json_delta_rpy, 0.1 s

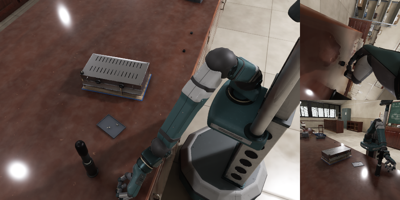R 298 650 24, 73 42 -55, -51 86 -2, 0, tips 18 36 106, 19 53 107, 6 43 70. Base. Camera 13 847 944, 34 -53 -78, -84 -53 -1

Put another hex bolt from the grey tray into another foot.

{"arm": {"position": {"x": -0.1, "y": 0.2, "z": -1.3}}}
